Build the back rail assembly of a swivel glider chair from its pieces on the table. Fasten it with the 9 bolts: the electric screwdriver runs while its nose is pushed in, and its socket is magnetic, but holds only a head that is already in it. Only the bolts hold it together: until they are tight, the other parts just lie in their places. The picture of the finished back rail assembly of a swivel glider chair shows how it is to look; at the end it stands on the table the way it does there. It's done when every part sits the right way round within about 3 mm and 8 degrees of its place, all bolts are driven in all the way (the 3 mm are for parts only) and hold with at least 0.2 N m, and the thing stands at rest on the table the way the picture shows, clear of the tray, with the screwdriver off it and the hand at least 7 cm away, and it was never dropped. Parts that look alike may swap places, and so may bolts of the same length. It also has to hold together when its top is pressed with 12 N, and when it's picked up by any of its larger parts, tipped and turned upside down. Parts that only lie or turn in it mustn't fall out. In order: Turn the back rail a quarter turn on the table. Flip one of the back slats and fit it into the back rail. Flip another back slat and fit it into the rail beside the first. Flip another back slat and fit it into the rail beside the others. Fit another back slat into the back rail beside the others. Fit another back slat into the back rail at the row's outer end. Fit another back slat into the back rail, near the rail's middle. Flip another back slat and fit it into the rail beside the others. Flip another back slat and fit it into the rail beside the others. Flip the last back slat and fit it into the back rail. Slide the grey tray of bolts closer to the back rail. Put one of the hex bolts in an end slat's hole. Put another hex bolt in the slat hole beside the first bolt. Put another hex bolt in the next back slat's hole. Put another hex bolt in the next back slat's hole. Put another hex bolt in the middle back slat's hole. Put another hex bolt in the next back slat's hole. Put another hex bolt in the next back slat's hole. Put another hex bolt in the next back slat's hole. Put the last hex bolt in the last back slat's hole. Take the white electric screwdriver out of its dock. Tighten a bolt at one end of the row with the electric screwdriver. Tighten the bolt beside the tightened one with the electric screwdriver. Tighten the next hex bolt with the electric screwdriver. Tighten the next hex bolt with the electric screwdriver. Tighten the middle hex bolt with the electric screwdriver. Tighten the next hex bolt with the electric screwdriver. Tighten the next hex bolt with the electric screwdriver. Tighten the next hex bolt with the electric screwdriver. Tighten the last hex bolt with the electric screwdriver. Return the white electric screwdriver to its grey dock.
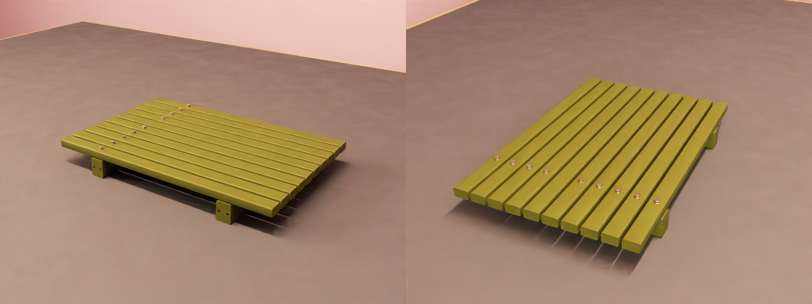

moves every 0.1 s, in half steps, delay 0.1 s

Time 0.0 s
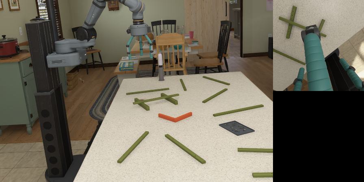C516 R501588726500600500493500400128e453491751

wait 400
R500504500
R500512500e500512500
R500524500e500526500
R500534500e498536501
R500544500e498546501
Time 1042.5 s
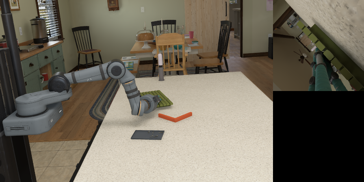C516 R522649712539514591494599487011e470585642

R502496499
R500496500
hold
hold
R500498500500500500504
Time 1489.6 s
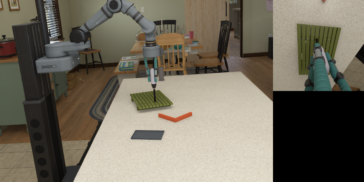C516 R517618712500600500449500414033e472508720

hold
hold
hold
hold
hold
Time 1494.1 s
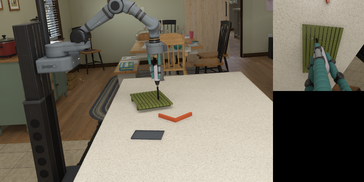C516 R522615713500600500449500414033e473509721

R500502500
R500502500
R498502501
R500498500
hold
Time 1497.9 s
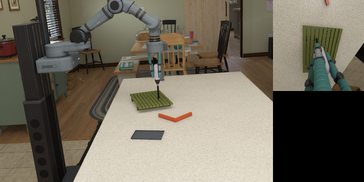C516 R523613712500600500449500414033e473509721

R495504504
R497502503
R497502503
R498504505
R499502503
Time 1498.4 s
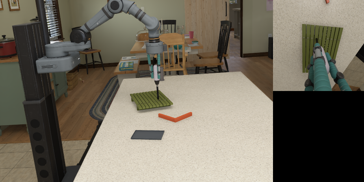C516 R522614713500600500449500414033e473509721

R500500500
R500500500
R500502500
R498502501
hold
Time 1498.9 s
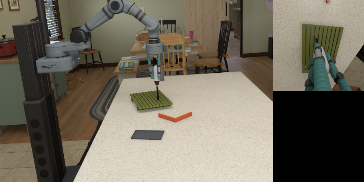C516 R522615713500600500449500414033e473509721

R497502499
hold
R500498500
hold
hold
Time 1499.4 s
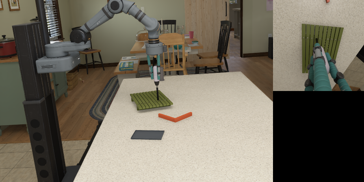C516 R522615713500600500449500414033e473509721

hold
R498498501
hold
hold
hold
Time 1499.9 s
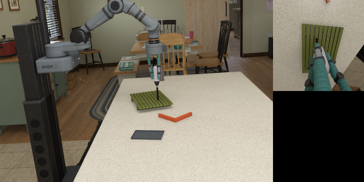C516 R522615713500600500449500414033e473509722

hold
hold
hold
R500492500
R498486501
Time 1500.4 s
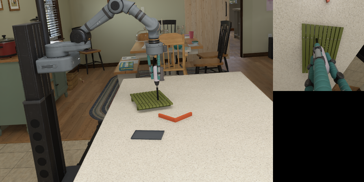C516 R522615713500600500449500414033e473509722

R498482496
R501484491
R502490490
R503498492
hold
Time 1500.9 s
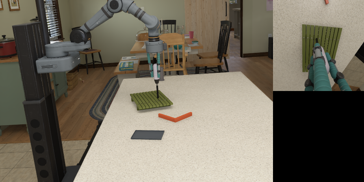C516 R522612712500600500449500414033e472508720

hold
R500496500
hold
hold
hold
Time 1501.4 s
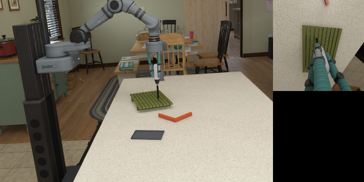C516 R522612711500600500449500414033e472508720

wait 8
R499502503
R498504505
R499506507
R499504507
R498504505
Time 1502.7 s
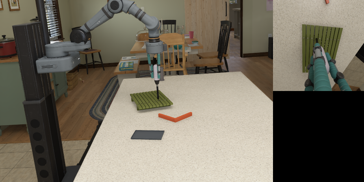C516 R522614713500600500449499414033e473509721

R499504503
R498504501
R500502500
R500502500
hold
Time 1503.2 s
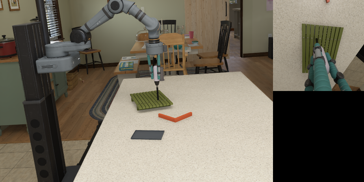C516 R522615713500600500449500414033e473509721

R500502500
hold
R500498500
hold
hold
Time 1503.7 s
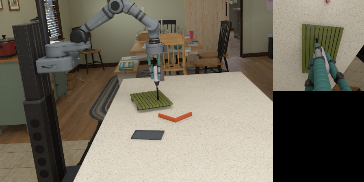C516 R522615713500600500449499414033e473509721

hold
hold
hold
hold
hold
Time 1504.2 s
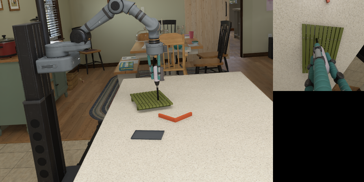C516 R522615713500600500449500414033e473509721

hold
hold
hold
hold
hold
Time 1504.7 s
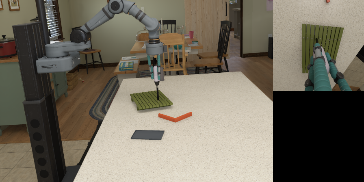C516 R522615713500600500449500414033e473509721

hold
hold
hold
hold
hold
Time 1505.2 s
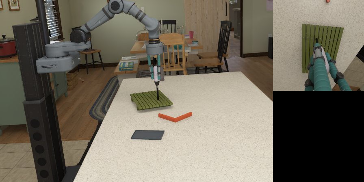C516 R522615713500600500449500414033e473509721

hold
hold
hold
hold
hold
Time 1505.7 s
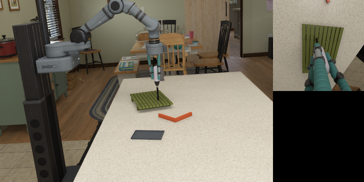C516 R522615713500600500449500414033e473509721

hold
hold
hold
hold
hold
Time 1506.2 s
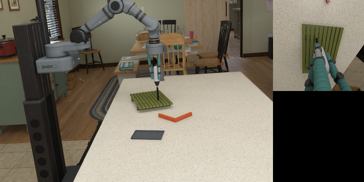C516 R522615713500600500449500414033e473509721

hold
hold
hold
hold
hold
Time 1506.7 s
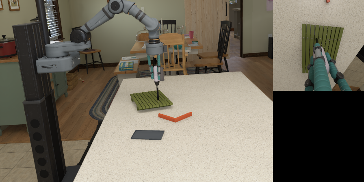C516 R522615713500600500449500414033e473509721

R498500501
hold
hold
R500502500
hold
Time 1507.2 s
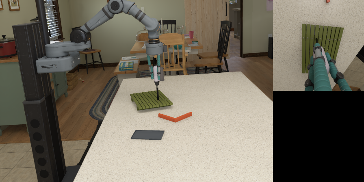C516 R522615713500600499449499414033e473509721

R502502499
hold
hold
hold
hold
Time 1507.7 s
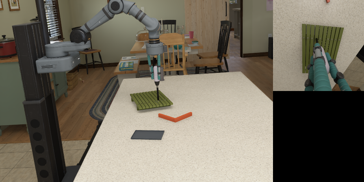C516 R522615713500600500449500414033e473510721

hold
hold
hold
hold
hold
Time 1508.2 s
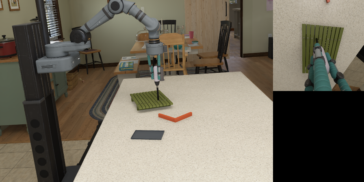C516 R522615713500600500449500414033e473509721

hold
R500504500
R500506500
R500506500
R500506500
